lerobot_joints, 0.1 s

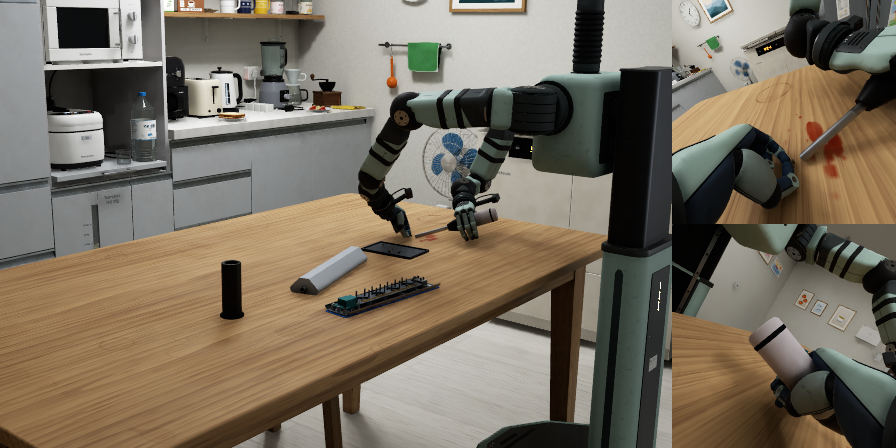R joints 86 2 6 70 -69 -43 -67, 337 -4 783, -51 30 -80, -26 84 48, 0, tips 12 42 99, 18 42 103, 4 30 97, -10 37 99. L joints 92 11 17 65 -31 -32 -44, 508 57 762, -39 -23 -89, -50 87 0, 0, tips 15 -34 90, 16 -45 92, 5 -38 53, -9 -36 47. Torso joints 717. Base. Camera -847 1905 1326, 64 -73 -23, -75 -66 1
{"right_j1.pos": 85.5, "right_j2.pos": 1.9, "right_j3.pos": 6.2, "right_j4.pos": 70.4, "right_j5.pos": -68.9, "right_j6.pos": -42.9, "right_j7.pos": -66.7, "right_grip.pos": 0, "right_thumb_x.pos": 12.4, "right_thumb_y.pos": 41.5, "right_thumb_z.pos": 99.5, "right_index_x.pos": 17.8, "right_index_y.pos": 42.4, "right_index_z.pos": 102.6, "right_middle_x.pos": 4.2, "right_middle_y.pos": 30.0, "right_middle_z.pos": 97.3, "right_ring_x.pos": -10.0, "right_ring_y.pos": 36.5, "right_ring_z.pos": 98.9, "left_j1.pos": 91.9, "left_j2.pos": 11.4, "left_j3.pos": 17.1, "left_j4.pos": 64.9, "left_j5.pos": -31.5, "left_j6.pos": -31.8, "left_j7.pos": -44.3, "left_grip.pos": 0, "left_thumb_x.pos": 14.5, "left_thumb_y.pos": -33.8, "left_thumb_z.pos": 90.0, "left_index_x.pos": 15.8, "left_index_y.pos": -44.6, "left_index_z.pos": 91.5, "left_middle_x.pos": 5.4, "left_middle_y.pos": -37.6, "left_middle_z.pos": 53.5, "left_ring_x.pos": -8.6, "left_ring_y.pos": -36.0, "left_ring_z.pos": 47.3, "t1.pos": 717.4, "forward.pos": 0.0, "left.pos": 0.0, "turn_left.pos": 0.0}

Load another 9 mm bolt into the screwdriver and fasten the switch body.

{"right_j1.pos": 85.7, "right_j2.pos": 1.8, "right_j3.pos": 6.2, "right_j4.pos": 70.6, "right_j5.pos": -68.9, "right_j6.pos": -42.9, "right_j7.pos": -66.6, "right_grip.pos": 0, "right_thumb_x.pos": 22.0, "right_thumb_y.pos": 63.8, "right_thumb_z.pos": 86.5, "right_index_x.pos": 15.9, "right_index_y.pos": 20.1, "right_index_z.pos": 87.0, "right_middle_x.pos": 4.2, "right_middle_y.pos": 28.9, "right_middle_z.pos": 97.4, "right_ring_x.pos": -9.1, "right_ring_y.pos": 35.0, "right_ring_z.pos": 98.4, "left_j1.pos": 91.9, "left_j2.pos": 11.5, "left_j3.pos": 17.1, "left_j4.pos": 64.8, "left_j5.pos": -31.5, "left_j6.pos": -31.9, "left_j7.pos": -44.4, "left_grip.pos": 0, "left_thumb_x.pos": 15.0, "left_thumb_y.pos": -37.3, "left_thumb_z.pos": 88.2, "left_index_x.pos": 16.8, "left_index_y.pos": -41.2, "left_index_z.pos": 89.7, "left_middle_x.pos": 5.3, "left_middle_y.pos": -37.1, "left_middle_z.pos": 53.7, "left_ring_x.pos": -8.6, "left_ring_y.pos": -35.5, "left_ring_z.pos": 47.7, "t1.pos": 717.5, "forward.pos": -0.1, "left.pos": 0.1, "turn_left.pos": 0.0}
